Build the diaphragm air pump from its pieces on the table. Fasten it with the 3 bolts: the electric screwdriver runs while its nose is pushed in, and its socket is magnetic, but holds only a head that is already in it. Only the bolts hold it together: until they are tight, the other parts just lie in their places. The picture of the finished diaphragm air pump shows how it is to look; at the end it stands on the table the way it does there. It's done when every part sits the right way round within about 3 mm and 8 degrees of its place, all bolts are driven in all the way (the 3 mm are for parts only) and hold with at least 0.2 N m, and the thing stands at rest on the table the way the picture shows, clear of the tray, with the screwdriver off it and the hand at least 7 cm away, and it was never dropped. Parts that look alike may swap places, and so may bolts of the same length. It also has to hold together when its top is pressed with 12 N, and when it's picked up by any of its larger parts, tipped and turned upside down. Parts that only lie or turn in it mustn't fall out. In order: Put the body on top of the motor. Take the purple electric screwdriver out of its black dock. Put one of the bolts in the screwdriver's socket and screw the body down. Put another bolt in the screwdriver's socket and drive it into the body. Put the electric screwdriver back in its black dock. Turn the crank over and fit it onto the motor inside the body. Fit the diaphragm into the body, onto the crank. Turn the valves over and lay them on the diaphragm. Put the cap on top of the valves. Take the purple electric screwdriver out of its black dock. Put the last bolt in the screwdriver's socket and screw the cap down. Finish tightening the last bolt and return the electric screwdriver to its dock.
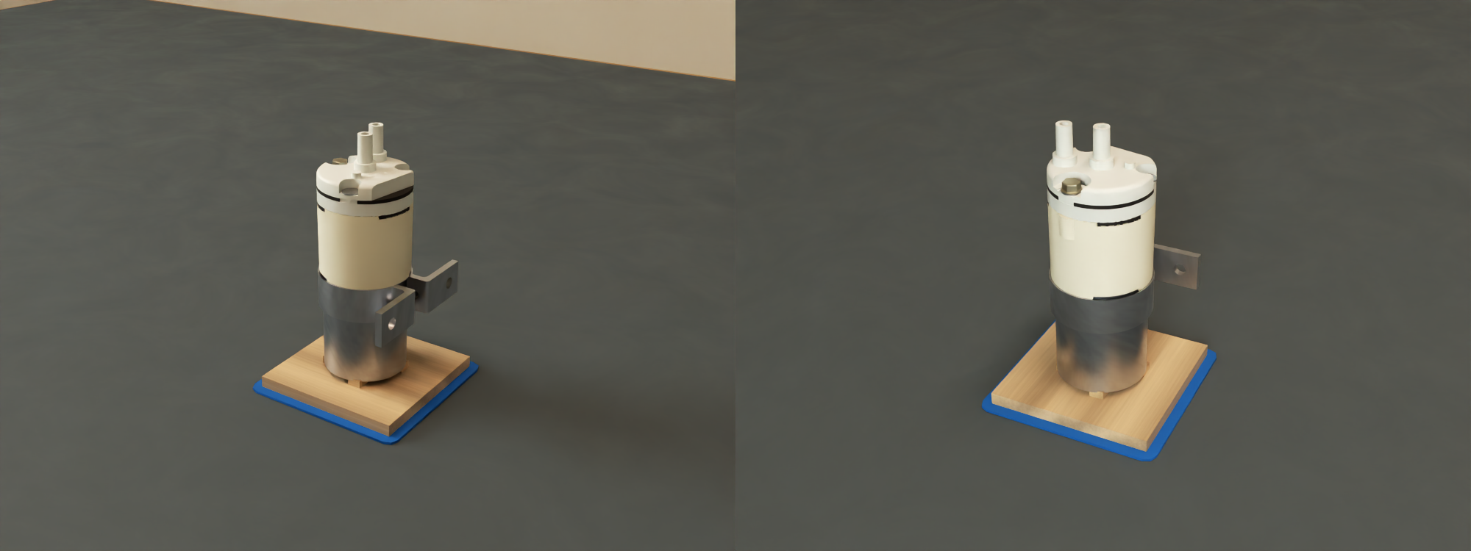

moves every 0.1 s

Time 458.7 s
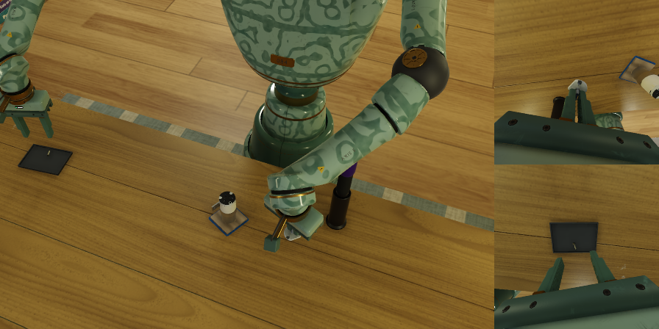C550 R364730470500600500400500504050e393636524 L519726396510596525429489570006e568641417

L493493505501518503500
L494493505501517503500
L495493504501517503500
L494493505501518504500
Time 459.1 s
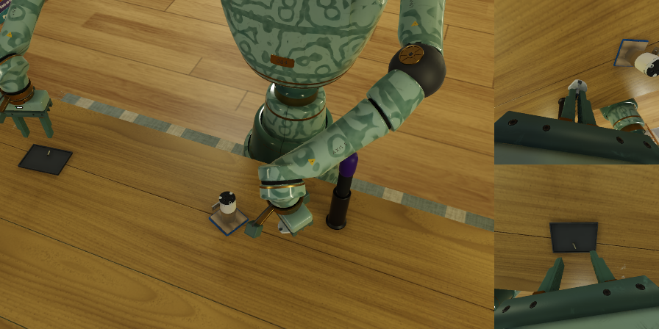C550 R364730470500600500400500504050e393636524 L516723398513596524451485586006e567639417

L493493506501518504500
L493494506501518503500
L493495505501519503500
L494495505500519503500
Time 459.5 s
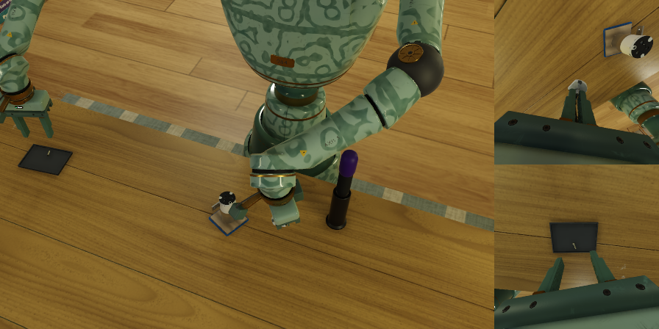C550 R364730470500600500400500504050e393636524 L513721400514597522477482596006e566639417

L494494506500518504500
L494494506500518504500
L494495506501517503500
L494496506501517503500
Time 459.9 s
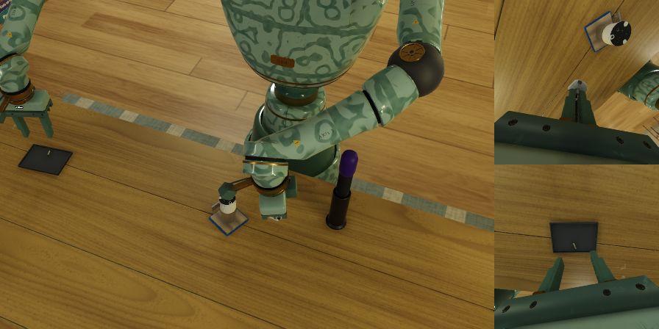C550 R364730470500600500400500504050e393636524 L510718403514597518504481598006e565638417

L494495505500518503500
L494495505500519504500
L493496505500519504500e498497500
L493497505499518503500
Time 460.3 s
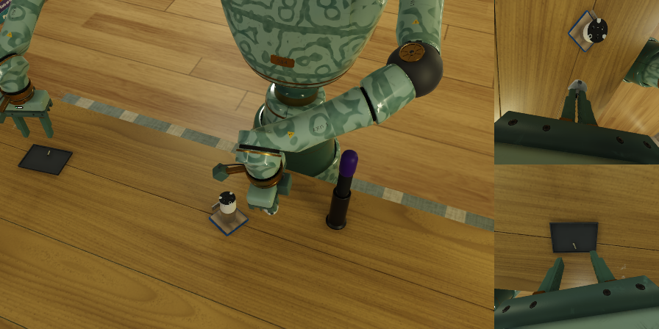C550 R364730470500600500400500504050e393636524 L507717405514598515532482593006e565638417

L493496505499518503500
L494497505500518503500
L494498505500517503500
L494498505499518504500
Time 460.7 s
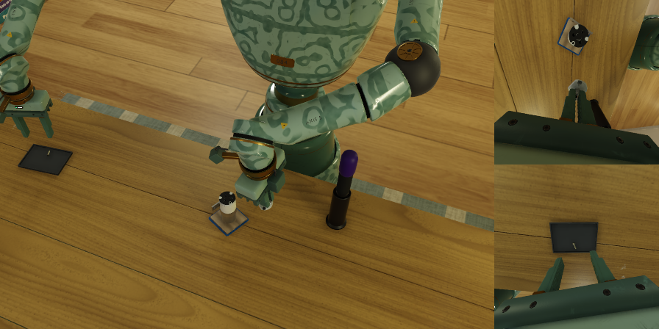C550 R364730470500600500400500504050e393636524 L504716407513599510556484581006e564638417

L493497506498518504500
L493497505498518503500
L493498505499519503500
L493498505499519503500
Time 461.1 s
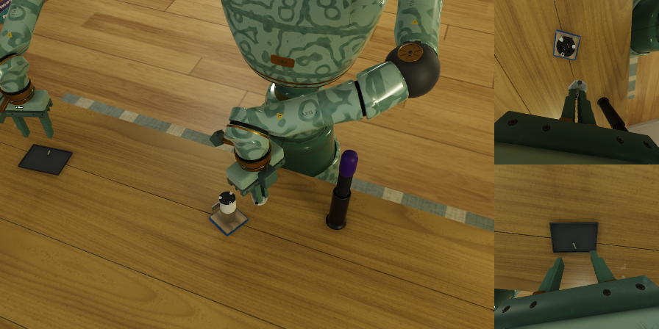C550 R364730470500600500400500504050e393636524 L501715409510599505577489562006e564639417

L493498505498518503500
L493499505497518503500
L493500505497517503500
L493500505498517502500
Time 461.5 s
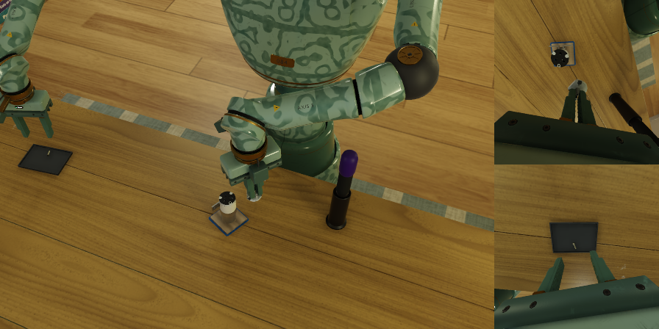C550 R364730470500600500400500504050e393636524 L498714411506600499592495540006e564640418

L492499506498518502500
L492499506497519503500
L492499506496519503500
L492500506496518503500
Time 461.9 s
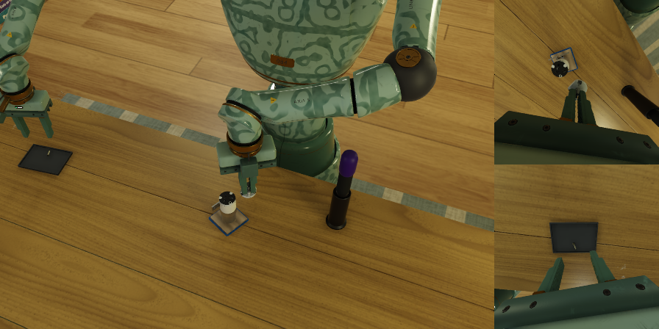C550 R364730470500600500400500504050e393636524 L495714413502600494599499513006e564642418

L491501506496518502500
L491501505496517502500
L491500504496517502500
L492500504495517502500
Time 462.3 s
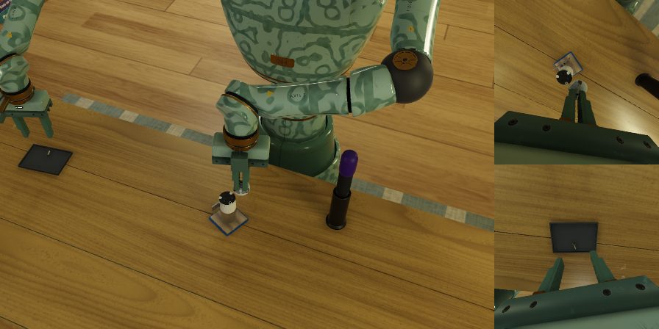C550 R364730470500600500400500504050e393636524 L491715416497599488599502487006e563643419

L492501505495518502500
L492502506494518502500e498501501
L492503506494517502500
L493505506495516502500
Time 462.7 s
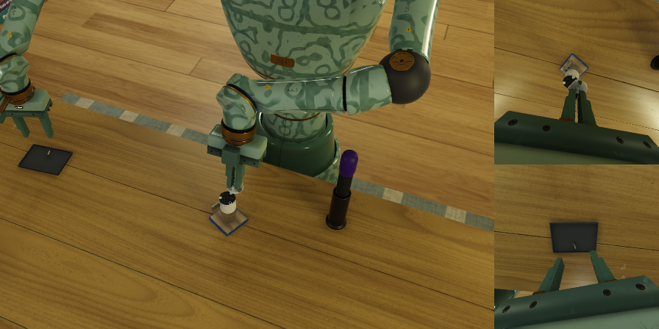C550 R364730470500600500400500504050e393636524 L487716418490598482592502461006e562644419

L494507505495514501500
L495506503496510501500
L496506503497507501500
L498505502
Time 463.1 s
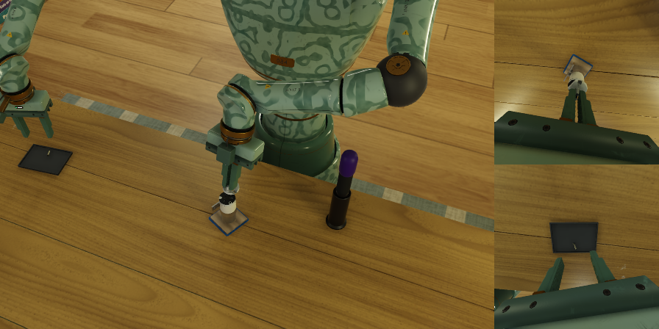C550 R364730470500600500400500504050e393636524 L485719419486597478584500446006e562647420

L499504502499502500500
hold
hold
hold
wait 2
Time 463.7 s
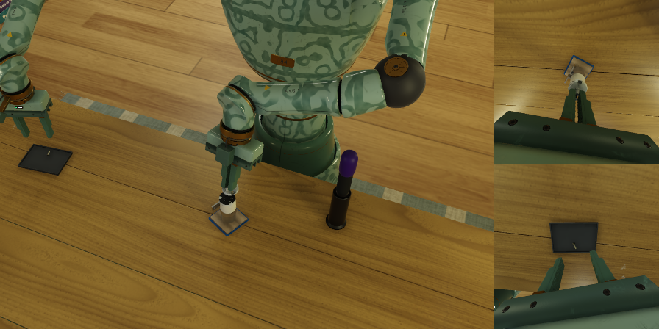C550 R364730470500600500400500504050e393636524 L485720420485596478583500445006e561648421

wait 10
L500500499
L499501498
L498503496501500500500
L497504494
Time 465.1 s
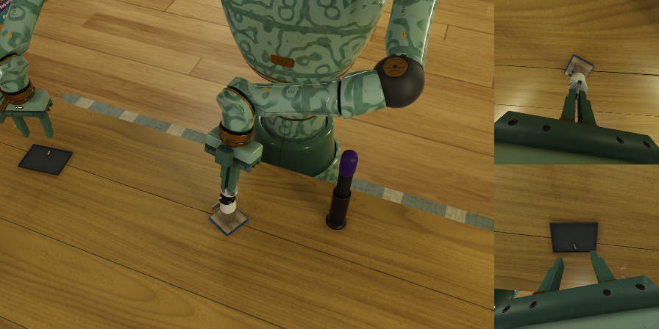C550 R364730470500600500400500504050e393636524 L484720419485596478583500445006e561648421

L497505494
L497505496500501499500
L498504498
L500502499500500500500
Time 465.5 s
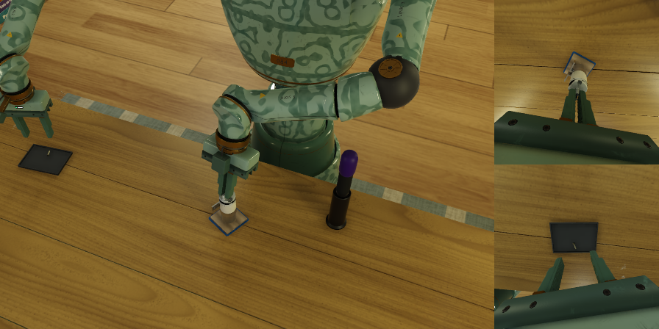C550 R364730470500600500400500504050e393636524 L483723417486597479583500444006e559649422

hold
hold
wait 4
L500500500
hold
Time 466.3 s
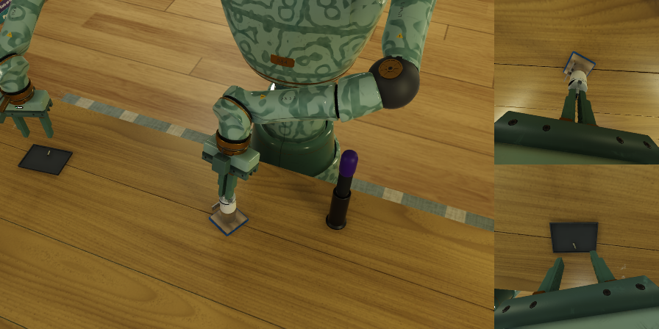C550 R364730470500600500400500504050e393636524 L483723416486597479583500444006e559649422

hold
L500501501
hold
hold
L501501500
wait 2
